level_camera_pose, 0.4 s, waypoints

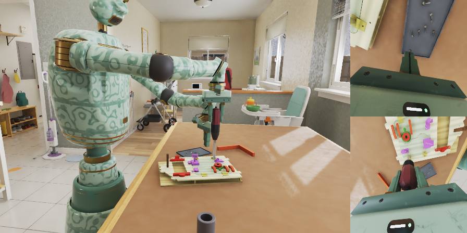R 172 206 944, 0 100 -1, -99 0 -12, 34. L 157 361 1080, -1 100 0, -45 0 89, 2. Base. Camera 410, 0 20 98, 100 0 0
R543551486500600499401500488034 L539590520499600500455500589002 B500500500

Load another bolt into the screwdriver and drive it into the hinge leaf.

R543551486501600498401501488024 L536587515508599506498494600000
